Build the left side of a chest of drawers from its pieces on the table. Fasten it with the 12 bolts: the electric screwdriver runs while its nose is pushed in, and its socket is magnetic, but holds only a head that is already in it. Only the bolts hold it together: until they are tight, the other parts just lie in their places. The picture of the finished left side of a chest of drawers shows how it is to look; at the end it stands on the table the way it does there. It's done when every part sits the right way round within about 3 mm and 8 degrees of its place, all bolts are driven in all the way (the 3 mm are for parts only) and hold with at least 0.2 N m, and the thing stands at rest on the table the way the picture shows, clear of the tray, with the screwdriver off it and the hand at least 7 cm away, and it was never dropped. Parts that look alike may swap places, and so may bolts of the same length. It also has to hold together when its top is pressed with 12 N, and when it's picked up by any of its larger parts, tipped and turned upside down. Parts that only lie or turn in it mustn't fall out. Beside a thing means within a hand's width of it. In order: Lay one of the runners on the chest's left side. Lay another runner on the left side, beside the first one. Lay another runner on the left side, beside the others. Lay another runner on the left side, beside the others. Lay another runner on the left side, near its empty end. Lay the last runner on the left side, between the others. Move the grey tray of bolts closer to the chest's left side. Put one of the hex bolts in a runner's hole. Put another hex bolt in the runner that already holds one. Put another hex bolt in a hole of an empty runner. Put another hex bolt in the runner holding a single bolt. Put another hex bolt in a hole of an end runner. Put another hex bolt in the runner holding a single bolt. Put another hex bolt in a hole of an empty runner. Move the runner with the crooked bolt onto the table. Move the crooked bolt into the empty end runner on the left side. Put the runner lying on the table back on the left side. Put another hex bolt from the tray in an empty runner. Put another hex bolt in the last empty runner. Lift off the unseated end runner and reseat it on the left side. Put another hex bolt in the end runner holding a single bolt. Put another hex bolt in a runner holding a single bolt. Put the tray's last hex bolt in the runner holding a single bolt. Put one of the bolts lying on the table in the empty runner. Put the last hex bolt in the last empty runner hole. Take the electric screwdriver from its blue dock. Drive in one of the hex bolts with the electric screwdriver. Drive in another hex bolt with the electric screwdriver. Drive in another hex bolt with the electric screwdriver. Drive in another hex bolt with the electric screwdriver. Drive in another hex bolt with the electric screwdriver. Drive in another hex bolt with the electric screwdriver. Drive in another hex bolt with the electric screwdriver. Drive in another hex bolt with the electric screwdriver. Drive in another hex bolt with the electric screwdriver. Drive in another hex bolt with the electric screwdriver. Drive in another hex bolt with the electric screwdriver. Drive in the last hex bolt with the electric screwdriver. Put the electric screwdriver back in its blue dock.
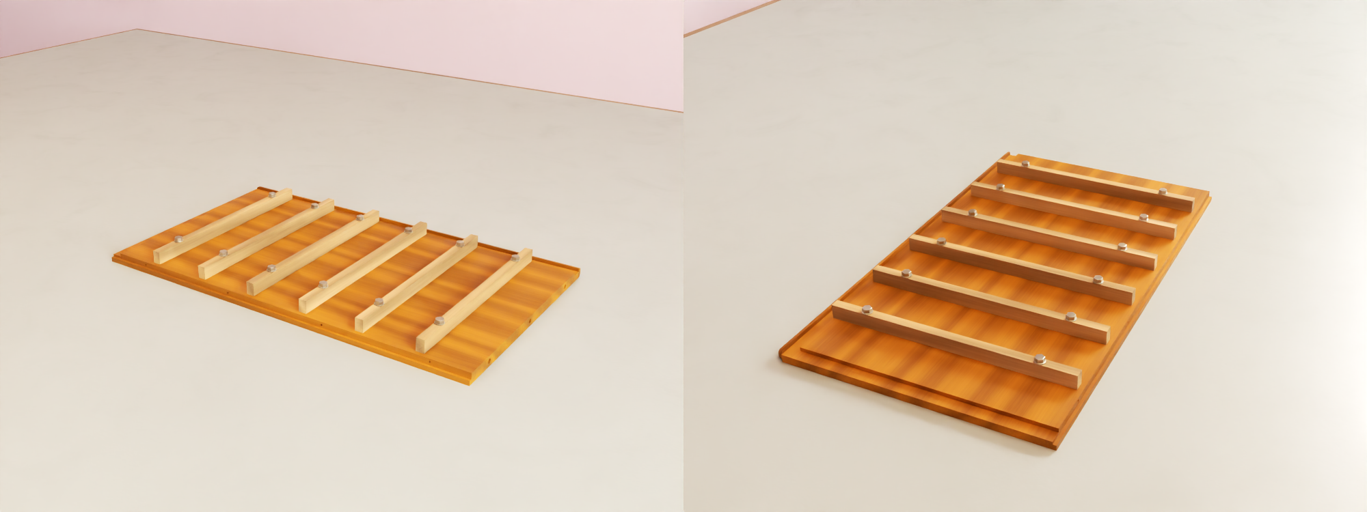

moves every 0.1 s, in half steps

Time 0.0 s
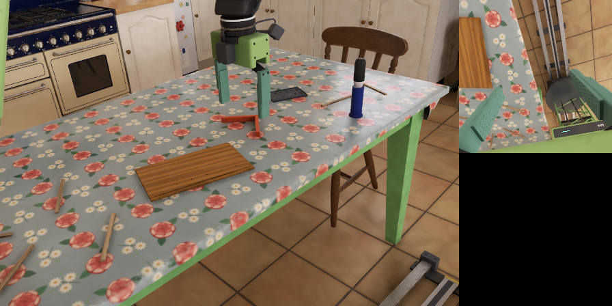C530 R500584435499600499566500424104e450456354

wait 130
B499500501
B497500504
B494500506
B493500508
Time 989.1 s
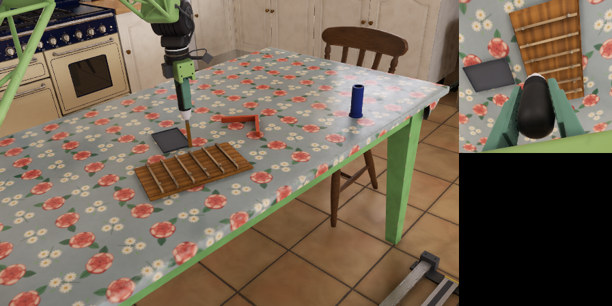C530 R459617515500600500544500410036e430498418

R499512508
R502518510
R503516508
R503512504
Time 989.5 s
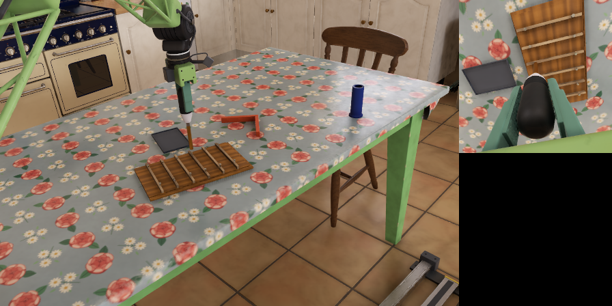C530 R459620517500600500544500410036e430501420

R500502500
hold
hold
R500498500
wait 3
R498502502
R499506504
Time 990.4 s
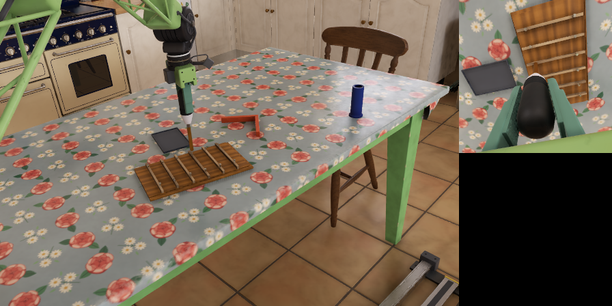C530 R459621517500600500544500410036e430502421

R499506504
R500502502
R500502500
hold
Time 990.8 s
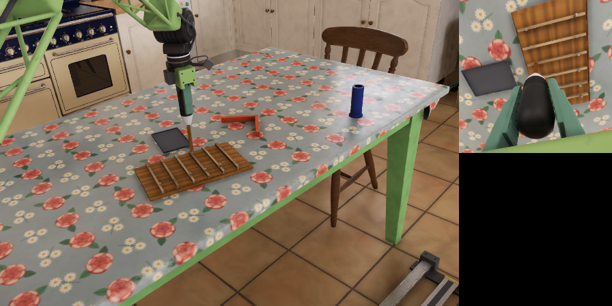C530 R459622518500600500544500410036e430503421

hold
hold
R498502502
R496502503
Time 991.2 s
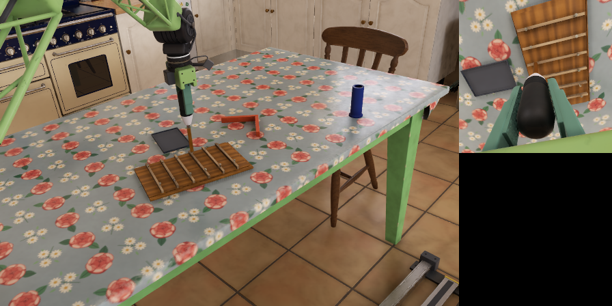C530 R459622518500600500544500410036e430503421

R496502503
R496502503
hold
hold
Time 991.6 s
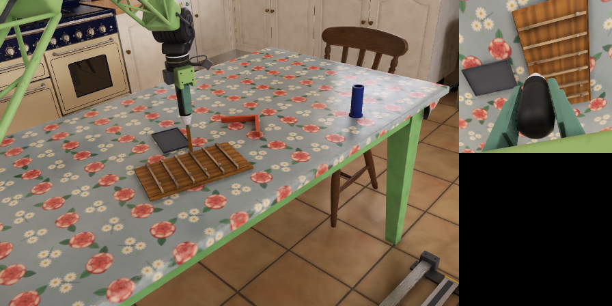C530 R459622518500600500544500410036e430503421

hold
hold
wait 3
R500500500
R500498500
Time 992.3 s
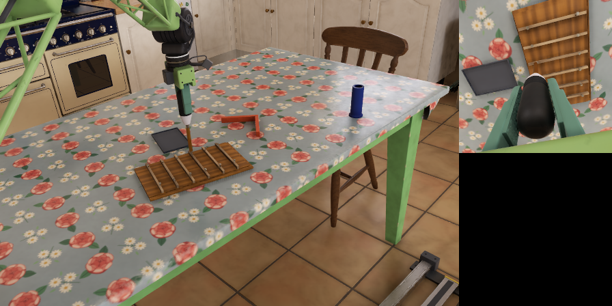C530 R458622518500600500544500410036e430503421

R502492498
R501484496
R501476492
R500476490
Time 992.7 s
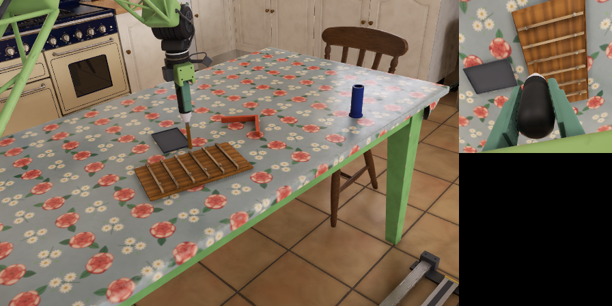C530 R459619517500600500544500410036e430501420

R502480488
R502488489
R501494496
hold
R500498500
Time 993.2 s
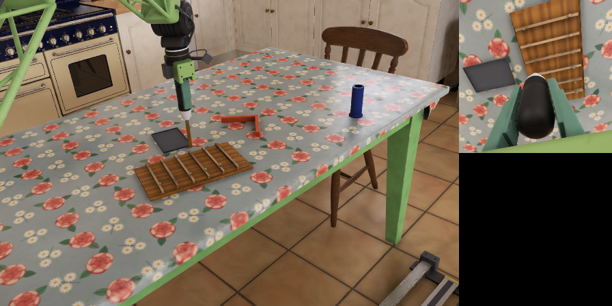C530 R459617515500600500544500410036e430499418

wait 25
R500502502
R501506506
R502510510
R500514512
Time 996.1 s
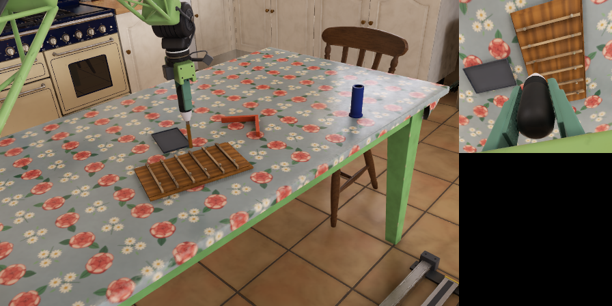C530 R459618516500600500544500410036e430500419

R500512510
R499508504
R500502500
hold
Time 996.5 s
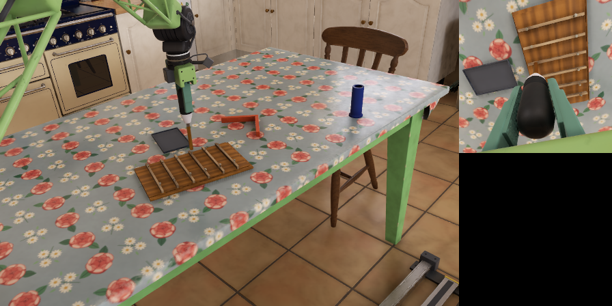C530 R459621518500600500544500410036e430502421

hold
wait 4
R500500498
R501504496
R501506496
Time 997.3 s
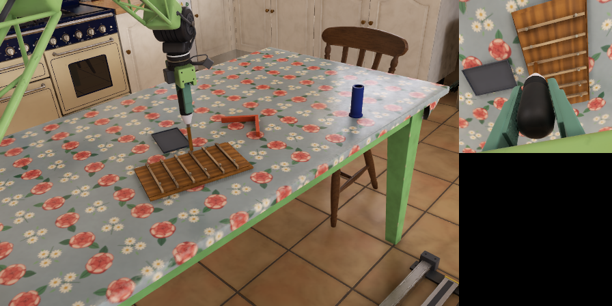C530 R459621518500600500544500410036e430502421

R502504498
R500502500
hold
R498500498
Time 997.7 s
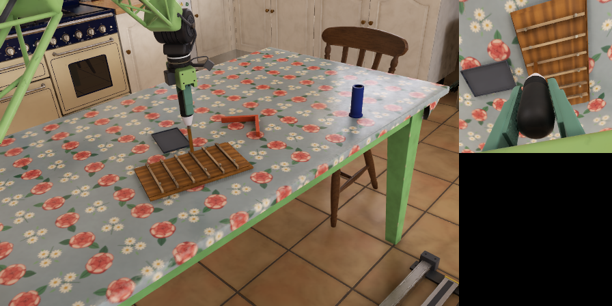C530 R460622517500600500544500410036e430502421

hold
R496500501
hold
R496500503
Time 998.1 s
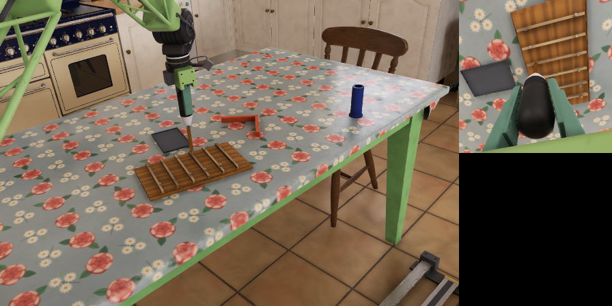C530 R459622517500600500544500410036e430502421

R496498501
hold
R498498500
hold
